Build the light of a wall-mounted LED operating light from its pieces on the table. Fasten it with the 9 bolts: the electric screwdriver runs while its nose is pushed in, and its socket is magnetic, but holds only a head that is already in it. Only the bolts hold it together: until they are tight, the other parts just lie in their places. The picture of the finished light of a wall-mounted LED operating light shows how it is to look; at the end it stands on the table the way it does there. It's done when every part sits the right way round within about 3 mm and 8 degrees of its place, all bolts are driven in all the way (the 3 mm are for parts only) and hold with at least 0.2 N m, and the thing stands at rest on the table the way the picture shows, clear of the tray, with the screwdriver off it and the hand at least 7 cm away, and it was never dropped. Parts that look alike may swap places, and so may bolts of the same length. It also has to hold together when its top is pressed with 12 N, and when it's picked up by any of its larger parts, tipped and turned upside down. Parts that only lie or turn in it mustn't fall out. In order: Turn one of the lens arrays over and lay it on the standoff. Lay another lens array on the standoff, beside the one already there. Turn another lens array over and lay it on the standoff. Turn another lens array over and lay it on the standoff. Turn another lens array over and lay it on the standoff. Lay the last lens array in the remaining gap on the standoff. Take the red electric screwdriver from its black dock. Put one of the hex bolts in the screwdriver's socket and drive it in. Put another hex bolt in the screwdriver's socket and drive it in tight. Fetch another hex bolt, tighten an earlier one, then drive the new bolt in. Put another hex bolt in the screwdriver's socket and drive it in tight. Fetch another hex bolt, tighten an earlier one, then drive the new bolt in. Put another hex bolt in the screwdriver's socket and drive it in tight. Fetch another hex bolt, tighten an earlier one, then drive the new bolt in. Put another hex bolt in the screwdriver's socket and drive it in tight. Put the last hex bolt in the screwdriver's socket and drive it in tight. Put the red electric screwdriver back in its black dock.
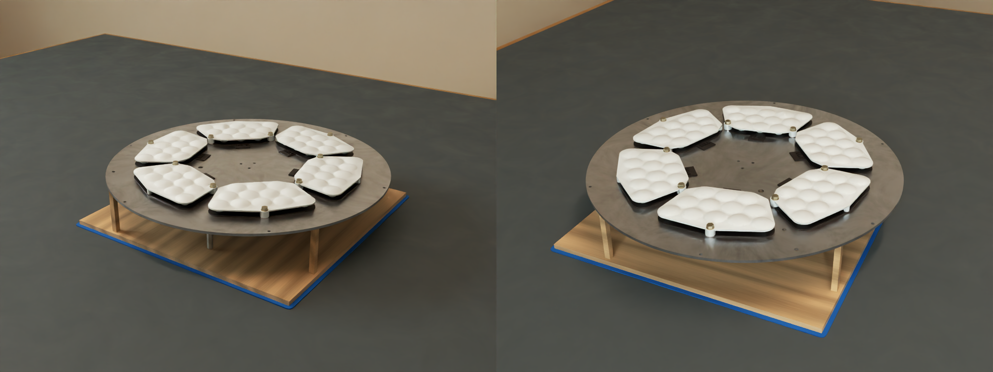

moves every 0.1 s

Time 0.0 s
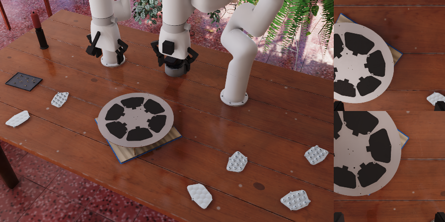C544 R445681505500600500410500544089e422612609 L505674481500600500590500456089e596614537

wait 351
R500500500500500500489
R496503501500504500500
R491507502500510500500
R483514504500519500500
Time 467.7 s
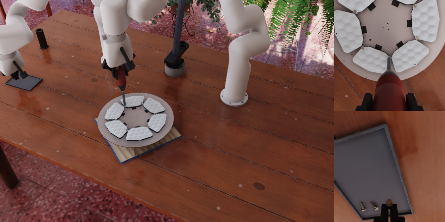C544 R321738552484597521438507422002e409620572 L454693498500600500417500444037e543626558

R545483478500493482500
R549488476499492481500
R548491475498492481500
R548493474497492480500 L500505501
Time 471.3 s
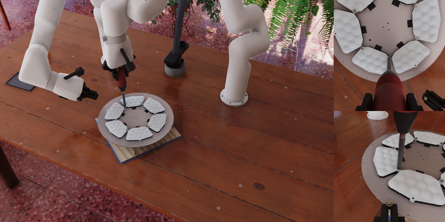C544 R424725501587549506507500400002e413623564 L454695498500600500417500444037e542626558

hold
hold
hold
L500501501
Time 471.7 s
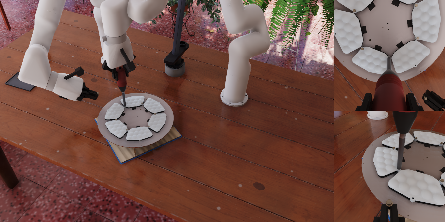C544 R424725501587549506507500400002e413623564 L454695498500600500417500444037e542626558

L500497500
L500493500
L500490500
L499485500
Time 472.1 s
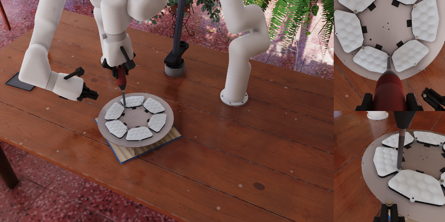C544 R424725501587549506507500400002e413623564 L454692499499600500417500444037e543625558

L499484500
L500489500
L499492501
hold
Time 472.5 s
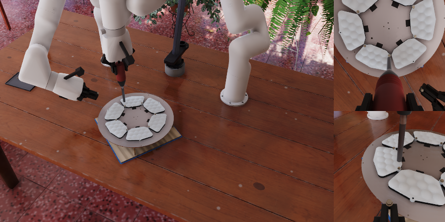C544 R424725501587549506507500400002e413623564 L454688499500600500417500444037e543625557

L500498500
hold
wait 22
L500498500
L504495501
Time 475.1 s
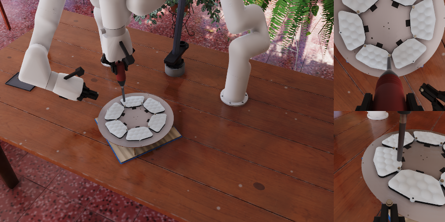C544 R424725501587549506507500400002e413623564 L454687499500600500417500444037e543625557

L509492502
L521493503500501500500
L532495505500502500500
L534498506
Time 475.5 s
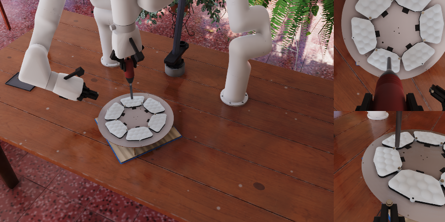C544 R424725501587549506507500400002e413623564 L464685501499600500416499446037e551623560

L530500506500501500500
L519503504500501499500
L510505502
L504504501
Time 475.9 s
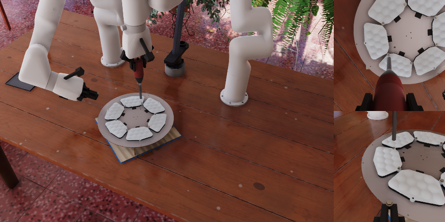C544 R424725501587549506507500400002e413623564 L471687502499600500416499446037e558623565

hold
hold
L500499500
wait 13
L500501500
L500505500
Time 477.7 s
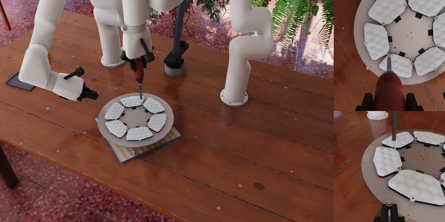C544 R424725501587549506507500400002e413623564 L472687502499600500416499446037e558623565

L501508500
L501508500
L500506500
L500505500
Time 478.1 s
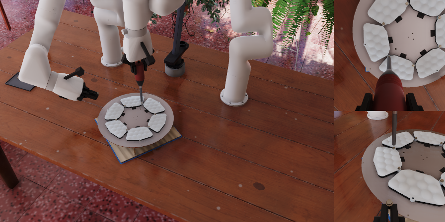C544 R424725501587549506507500400002e413623564 L472691502499600500416499447037e557624566

L500503499
L500501499
L500500500
L500501500
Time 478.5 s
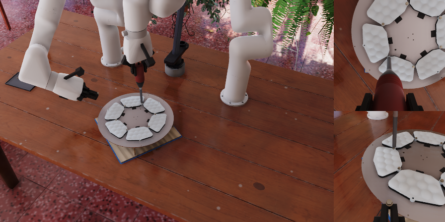C544 R424725501587549506507500400002e413623564 L472692502499600500416499446037e557624566

hold
L500501500
hold
L500501500
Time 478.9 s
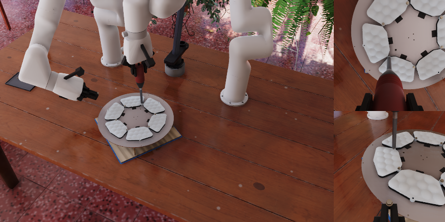C544 R424725501587549506507500400002e413623564 L472693502499600500416500446037e557624566

hold
L500500500
hold
hold
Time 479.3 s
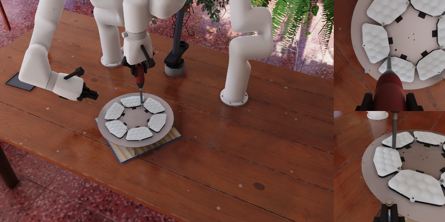C544 R424725501587549506507500400002e413623564 L472693502499600500416499446037e557624566

hold
hold
hold
hold
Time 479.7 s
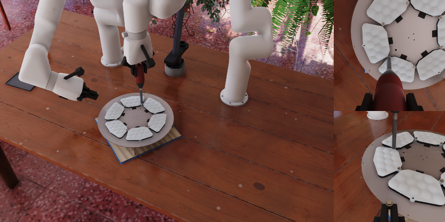C544 R424725501587549506507500400002e413623564 L472693502499600500416499446037e557624566

hold
hold
hold
hold
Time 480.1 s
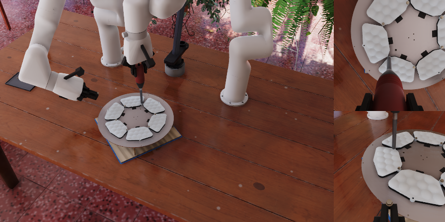C544 R424725501587549506507500400002e413623564 L472693502499600500416499446037e557624566

hold
hold
hold
hold
